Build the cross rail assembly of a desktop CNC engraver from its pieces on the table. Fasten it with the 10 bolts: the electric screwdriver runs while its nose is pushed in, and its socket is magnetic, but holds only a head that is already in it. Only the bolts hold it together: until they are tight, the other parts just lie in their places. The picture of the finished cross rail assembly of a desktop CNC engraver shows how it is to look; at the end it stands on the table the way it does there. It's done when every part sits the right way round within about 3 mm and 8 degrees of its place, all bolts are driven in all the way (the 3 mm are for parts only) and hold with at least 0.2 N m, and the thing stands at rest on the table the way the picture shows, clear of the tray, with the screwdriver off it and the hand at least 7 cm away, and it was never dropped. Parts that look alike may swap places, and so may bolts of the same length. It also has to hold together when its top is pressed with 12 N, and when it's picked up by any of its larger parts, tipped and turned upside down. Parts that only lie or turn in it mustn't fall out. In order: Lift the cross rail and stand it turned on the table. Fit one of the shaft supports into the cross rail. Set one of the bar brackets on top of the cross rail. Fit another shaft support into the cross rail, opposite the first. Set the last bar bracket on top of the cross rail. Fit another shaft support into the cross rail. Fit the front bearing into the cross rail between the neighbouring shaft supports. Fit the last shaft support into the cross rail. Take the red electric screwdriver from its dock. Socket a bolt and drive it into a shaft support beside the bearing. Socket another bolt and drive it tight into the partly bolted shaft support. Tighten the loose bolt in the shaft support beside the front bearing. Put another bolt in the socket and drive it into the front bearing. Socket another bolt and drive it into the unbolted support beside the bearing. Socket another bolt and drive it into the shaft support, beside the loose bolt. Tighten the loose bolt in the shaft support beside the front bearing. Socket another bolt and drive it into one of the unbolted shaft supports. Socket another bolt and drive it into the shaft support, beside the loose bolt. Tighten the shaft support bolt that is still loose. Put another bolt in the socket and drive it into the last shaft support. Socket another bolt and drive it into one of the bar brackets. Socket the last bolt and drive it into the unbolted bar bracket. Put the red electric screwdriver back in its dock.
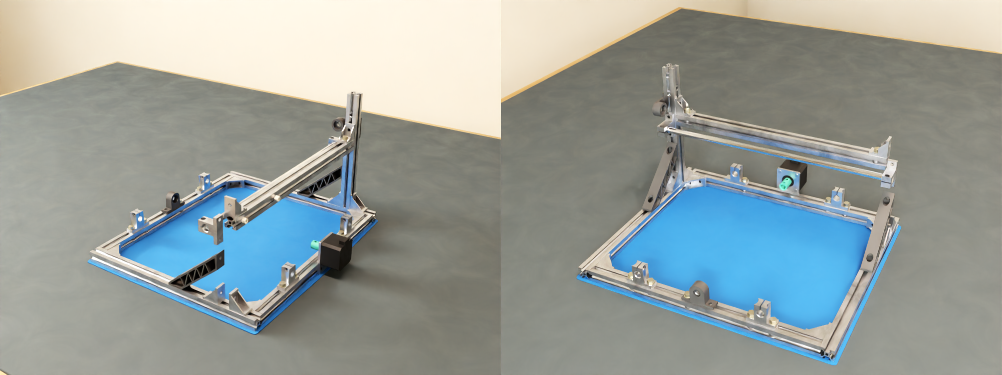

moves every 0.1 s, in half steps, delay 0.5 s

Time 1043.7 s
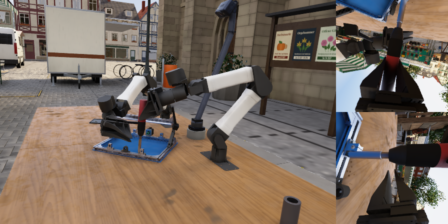C512 R471576479542519411523403490013 L476562490407538497505505400031

L575630505501502434500
L585640505502500430500
L585636507502500430500
L585634505
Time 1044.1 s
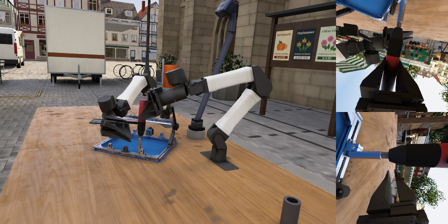C512 R471576479542519411523403490013 L475562491408539497505504400031

L585632505
L585630505501500434500
L585628505
L585628505
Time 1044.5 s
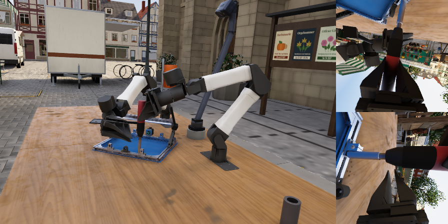C512 R471576479542519411523403490013 L475564491410542497505503400031

L584630503
L586630503504500438500
hold
L587632505
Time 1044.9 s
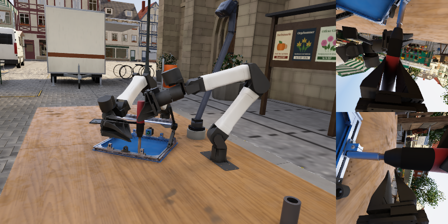C512 R471576479542519411523403490013 L474564491410544497505503400031

hold
hold
hold
hold
